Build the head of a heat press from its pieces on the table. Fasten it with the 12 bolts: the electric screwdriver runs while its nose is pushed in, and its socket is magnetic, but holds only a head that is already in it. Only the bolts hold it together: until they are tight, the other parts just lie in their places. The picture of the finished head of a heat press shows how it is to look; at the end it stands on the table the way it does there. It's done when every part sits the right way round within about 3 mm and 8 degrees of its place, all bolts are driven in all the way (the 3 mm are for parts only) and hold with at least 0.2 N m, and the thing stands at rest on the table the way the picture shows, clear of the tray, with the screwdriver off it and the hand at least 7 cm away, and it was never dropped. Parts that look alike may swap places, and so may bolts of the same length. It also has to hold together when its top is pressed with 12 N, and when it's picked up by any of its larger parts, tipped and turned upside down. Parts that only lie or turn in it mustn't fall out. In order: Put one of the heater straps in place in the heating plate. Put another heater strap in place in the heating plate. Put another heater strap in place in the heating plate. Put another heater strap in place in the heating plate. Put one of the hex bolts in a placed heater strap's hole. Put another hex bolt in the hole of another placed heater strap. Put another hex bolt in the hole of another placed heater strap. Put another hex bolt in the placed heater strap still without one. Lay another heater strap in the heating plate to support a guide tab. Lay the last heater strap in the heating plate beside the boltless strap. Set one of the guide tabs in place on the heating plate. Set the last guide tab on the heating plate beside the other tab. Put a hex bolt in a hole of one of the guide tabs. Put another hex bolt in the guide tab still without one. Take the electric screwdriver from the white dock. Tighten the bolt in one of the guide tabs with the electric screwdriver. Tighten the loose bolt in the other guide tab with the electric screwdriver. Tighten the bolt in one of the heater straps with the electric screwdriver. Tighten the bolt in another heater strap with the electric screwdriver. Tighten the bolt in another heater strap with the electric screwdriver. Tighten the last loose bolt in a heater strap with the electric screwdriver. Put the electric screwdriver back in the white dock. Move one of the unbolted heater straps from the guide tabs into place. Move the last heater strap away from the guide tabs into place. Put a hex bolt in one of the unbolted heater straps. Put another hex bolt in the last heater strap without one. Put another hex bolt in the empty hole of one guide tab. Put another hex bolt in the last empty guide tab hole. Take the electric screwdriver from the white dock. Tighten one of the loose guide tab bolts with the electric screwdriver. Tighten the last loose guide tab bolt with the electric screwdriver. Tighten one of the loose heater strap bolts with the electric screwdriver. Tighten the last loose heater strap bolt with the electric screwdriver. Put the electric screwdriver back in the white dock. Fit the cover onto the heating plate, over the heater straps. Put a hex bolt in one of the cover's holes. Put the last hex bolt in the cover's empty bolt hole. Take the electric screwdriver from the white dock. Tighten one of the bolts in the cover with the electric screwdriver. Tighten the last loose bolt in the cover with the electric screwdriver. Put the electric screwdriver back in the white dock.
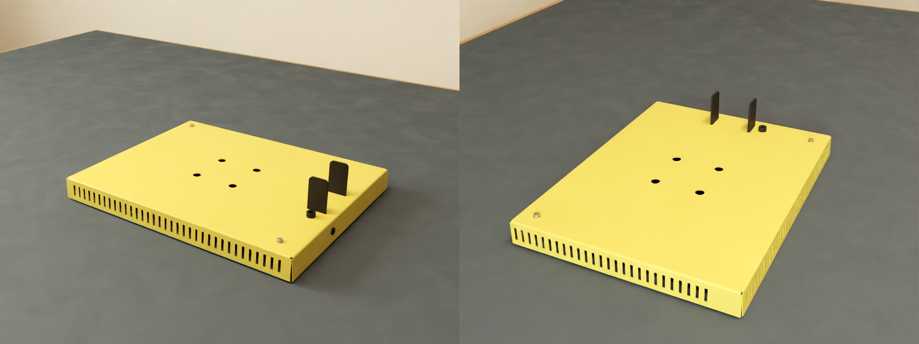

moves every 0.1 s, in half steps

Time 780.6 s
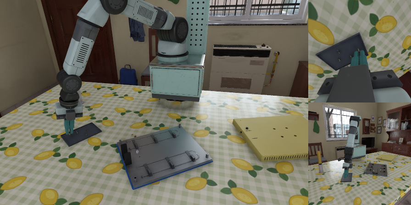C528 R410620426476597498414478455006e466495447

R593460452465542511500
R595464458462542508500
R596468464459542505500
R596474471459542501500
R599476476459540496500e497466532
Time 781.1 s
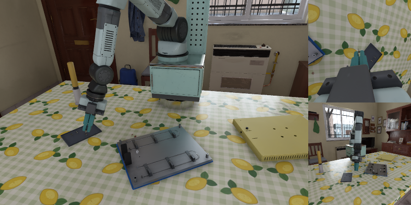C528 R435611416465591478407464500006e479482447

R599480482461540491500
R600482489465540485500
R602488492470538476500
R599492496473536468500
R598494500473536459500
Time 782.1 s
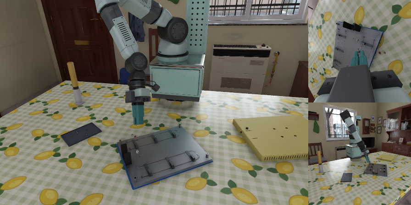C528 R486605415507586450434541563006e453485475

R598496529509522406500
R596500534524518406500
R590506541538514409500
R589510548547512409500
R586514552557508411500
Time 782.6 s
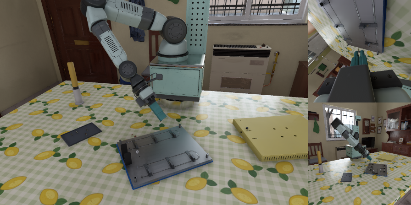C528 R510606424562568462490555583006e439504487

R580516552564504417500
R566518550564498432500
R555522546560496443500
R536524532544496461500
R522526521528496474500
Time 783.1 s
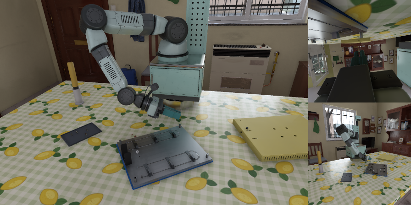C528 R525610434592537487510509599006e441520470

R509522511512498488500
R504520505
R498514501
R497508499501500502500
hold
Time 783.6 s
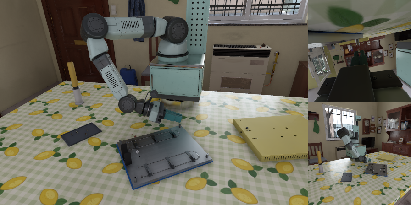C528 R527614436595530491509500600006e441525467

hold
hold
hold
hold
hold
hold
hold
hold
hold
R500502500
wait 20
R502502499
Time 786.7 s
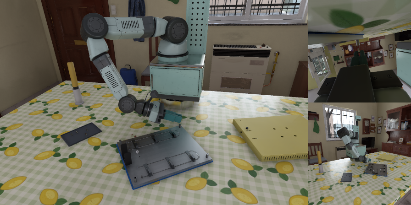C528 R527615436595531491509500600006e442525467

R503506501
R503510501
R501512502
R500512500e497516503
R500510500
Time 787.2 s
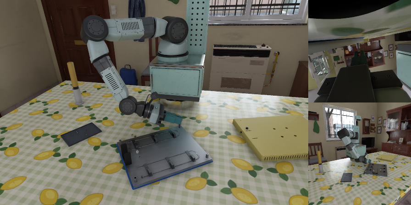C528 R527617436595531491509500600006e441528467

R499506498
R500504500
hold
R500502500
hold
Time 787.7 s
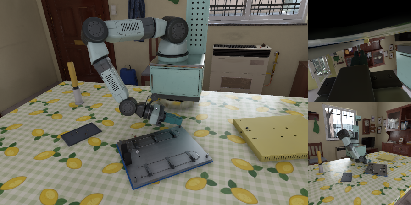C528 R527618436595531491509500600006e441529467

hold
hold
hold
R500500500500500500514
R500500500500500500507
hold
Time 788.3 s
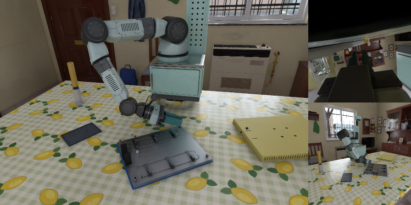C528 R527618436595531491509500600015e441529467

hold
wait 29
R500496500
R500492500
R502490499
R502488499503500503500
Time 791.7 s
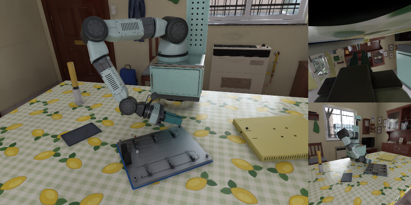C528 R527617436595531491509500600013e441528467

R501488502509502509500
R501490502520508520504
R501496502532516534500
R499502503543522547500
R497506503550530559497
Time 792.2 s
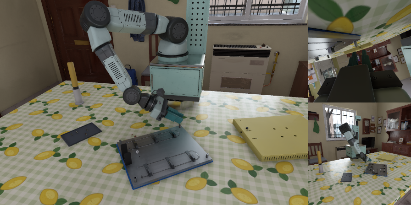C528 R528616437585553492521482596017e447512462

R497506503552538564500
R495506504549546566500
R493504505541550567500
R490502507534554568500e559460465
R490500507527554567500
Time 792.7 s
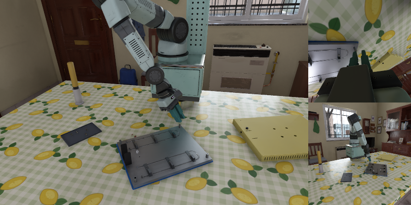C528 R527617438545589496564471571014e465492451

R489502505519552562500
R493502503511542550500
R495504502506528534500
R496506500503516521500
R497508499
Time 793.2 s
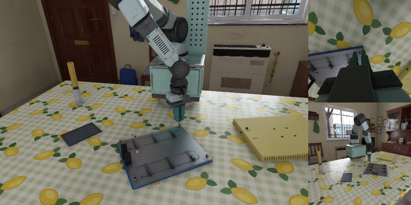C528 R525618439502600500592499538014e477492440

R500506500499502503500
R500504500
hold
hold
hold
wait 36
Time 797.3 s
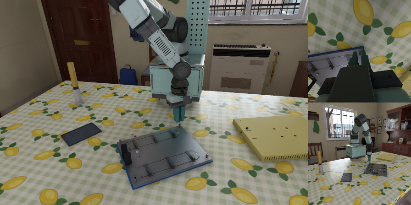C528 R525619439500600500593500538014e477493440

R500504500
R500506500500500500503
R502510499
R501510497
R501510497502500499495
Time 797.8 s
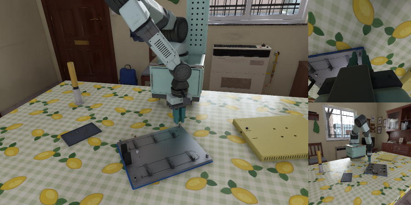C528 R525620439500600500593500538017e477495439

R500508500
R500506500
hold
hold
R500500500
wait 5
R500500500500500500497
hold
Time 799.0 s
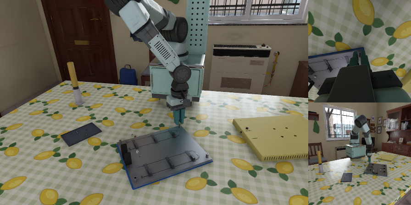C528 R525621439501600500593499538012e477496438

hold
R500500500500500500497
hold
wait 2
R500502500
R500502500500500500508
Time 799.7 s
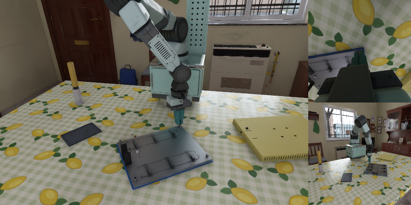C528 R525622439501600500593499538005e477497438

R500504500
R500506500
hold
R501504502
hold
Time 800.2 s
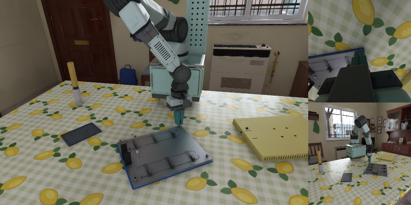C528 R525622439501600500593499537006e477497438

hold
hold
hold
hold
hold
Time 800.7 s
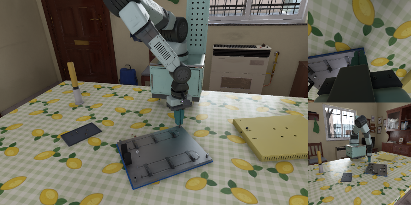C528 R525622439501600500593499537006e477497438

hold
hold
hold
hold
hold
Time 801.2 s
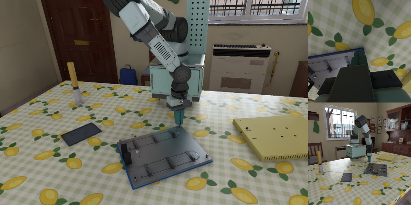C528 R525622439501600500593499537006e477497438

hold
hold
hold
hold
hold
hold
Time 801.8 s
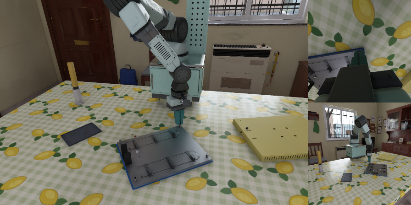C528 R525622439501600500593499537006e477497438

hold
hold
hold
hold
hold
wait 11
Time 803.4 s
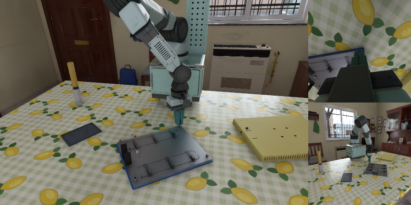C528 R525622439501600500593499537006e477497438

hold
hold
R500502500500500500490
R500500500
R500494500
R500486500
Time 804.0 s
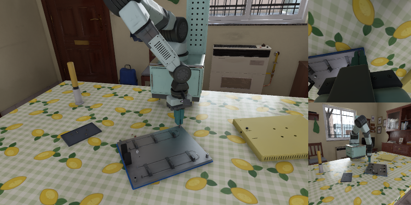C528 R525622439501600500593499537005e477497438

R499480498501500502500
R495478493501500506500
R492480486499500513500
R486486473499500522500
R480490461501500532500
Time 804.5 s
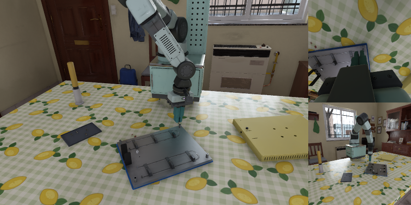C528 R523617436492600500592508537005e484490438

R476494450503500540500e572500466
R471494445502500545500
R468496447501500546500
R469496446499500542500
R470496443491498530500
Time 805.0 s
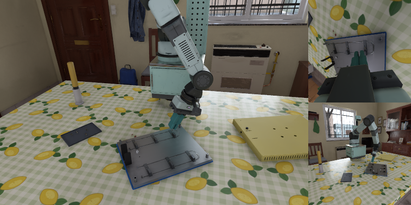C528 R515616421454589501583542537005e501492429

R474498437481496513500
R475502434466492493500e474492511
R478504431455488476500
R479502433449484468500
R480500430444482463500e392514537
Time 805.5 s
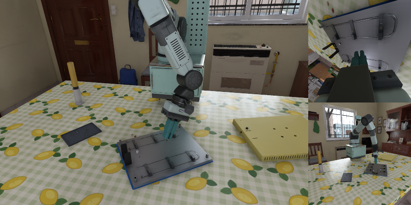C528 R509616404467588467585543530005e495491432

R480498435447484464500
R480498439457488467500
R476498445478490475500
R469502450503494481500
R464506457529496487500
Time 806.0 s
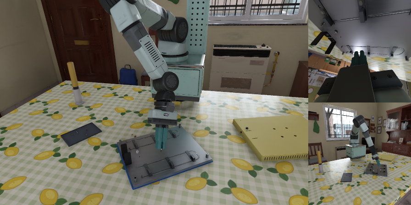C528 R503616391488584446591531529005e473497441

R467506464542500490500
R481502476534500492500
R490498483520500496500
R493510499516500497500e595484469
R493514503518502496500
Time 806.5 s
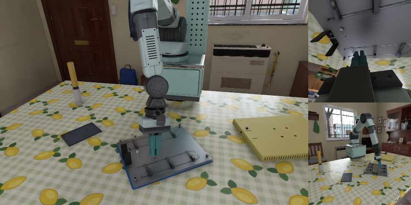C528 R498618386495596471592516535005e495487434

R490500491e660502462
R491486474508500499500
R490490478508500499500
R488498488517500499500
R479502483527500497500
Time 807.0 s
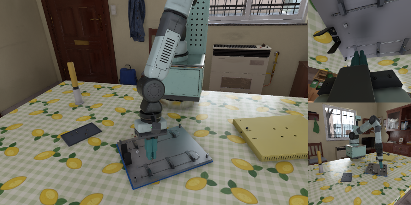C528 R495617381497598482593509537005e527491427

R478506479535500495500
R479512487529500496500
R487514495516500497500
R492514497508500499500
R497514499
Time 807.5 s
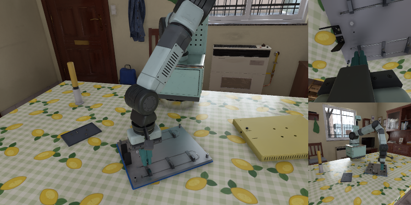C528 R492620379500600500593500537005e532504421

R500510500
R502506499
hold
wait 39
R501502502
R501504502
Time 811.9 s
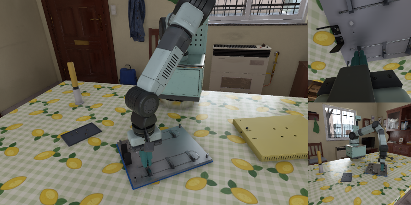C528 R492621379500600500593500537005e532506421

R501508502
R500510500
R500510500
R500506500
R500504500
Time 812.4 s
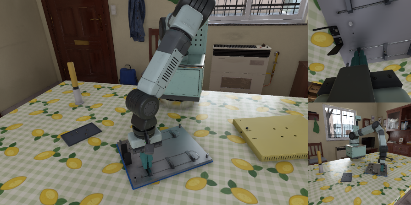C528 R492623379500600500593500537005e532507421

hold
R499502498
hold
R500500500
R501500502
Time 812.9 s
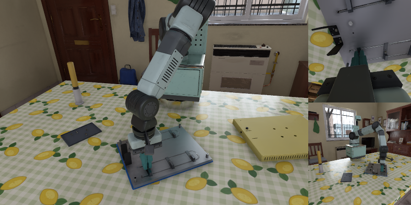C528 R492624379500600500593500537005e532507421

R501500502
R499500503
R498500501
R498502501
R500502500
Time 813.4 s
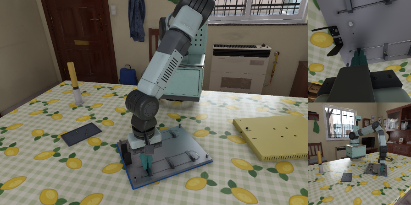C528 R492624379500600500593500537005e532507421

R500502500
R500502500
hold
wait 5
R500502500
hold
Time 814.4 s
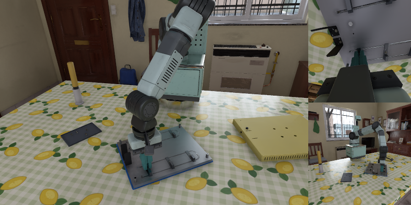C528 R492624379500600500593500537005e532508420

R500504500
hold
R500502500
hold
hold
hold
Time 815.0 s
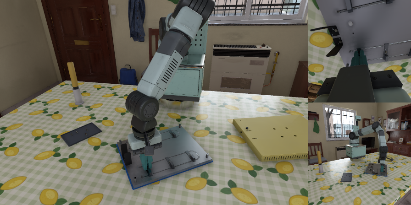C528 R492624379500600500593500537005e532508420

hold
hold
R500500500
hold
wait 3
R498502501
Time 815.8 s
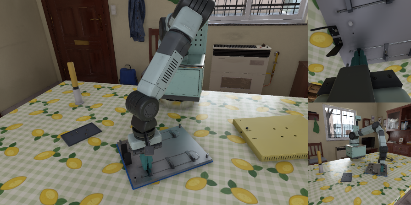C528 R492624379500600500593500537005e532508420

hold
hold
hold
hold
hold
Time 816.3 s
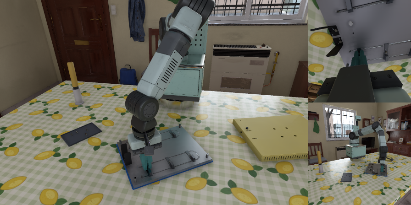C528 R492624379500600500593500537004e531508420

hold
hold
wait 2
R500500500
hold
R501498502500500500500
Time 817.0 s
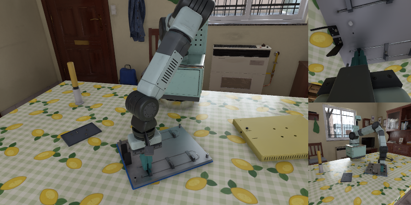C528 R492624379500600500593500537004e532508420

R501500502
hold
hold
R501502502
hold
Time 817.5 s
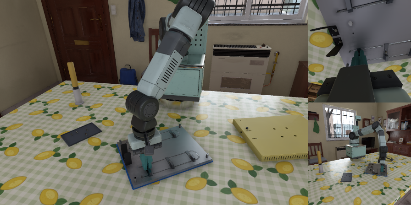C528 R492624379500600500593500537004e531508420

hold
hold
hold
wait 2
R501502502502500499515
R501502502502500499506
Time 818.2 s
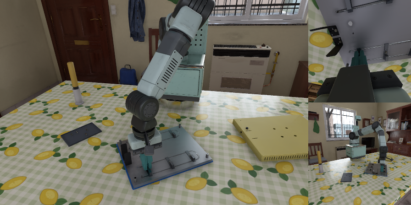C528 R492624379500600500593500537004e531508420

hold
R500502500500500500500
hold
hold
hold
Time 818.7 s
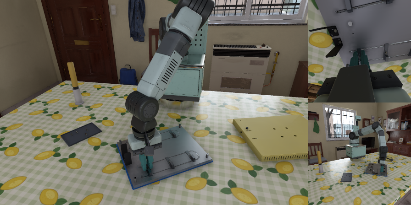C528 R492625379501600500593499537010e531508420

hold
hold
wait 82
R500496500
R500492500
R500486500
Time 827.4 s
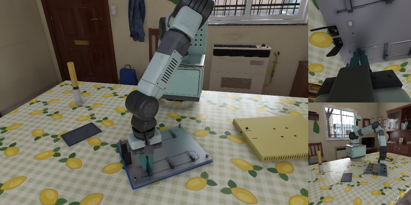C528 R492624379501600500593499537010e531507420

R501478502
R495466504500494500500
R485456506500484500500
R466448513501464502515
R445442524502442504500e468452516
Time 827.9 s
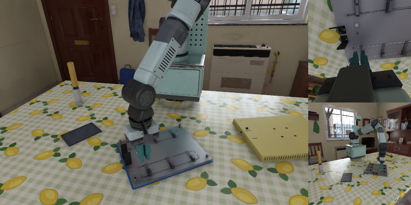C528 R490616380500600500590500545010e530500423

R428444534503422503500
R411450541503406503500
R405460548505396502500
R406472555506394504500
R406482559508390503500
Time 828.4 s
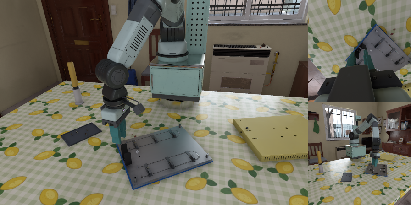C528 R467603391496600501524500597025e513487430

R413490560509392500500
R416494561511394500500
R417496565511392500500
R423502569511392500500
R428508575512394497500
